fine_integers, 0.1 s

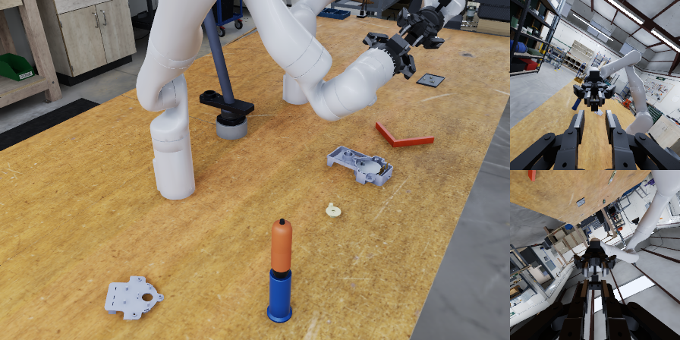R 489 -21 368, 0 100 0, -87 0 50, 17. L 489 73 370, -1 -100 0, -87 1 50, 31. Camera 751 -1003 692, -46 69 -56, 84 55 -1
48900,-2098,36831,-9169,15855,15796,1700,48946,7298,36988,14083,-8199,8094,3052

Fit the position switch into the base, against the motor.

48913,-2155,36824,-9159,15874,15794,5,49094,5568,36978,14081,-8185,8157,3052
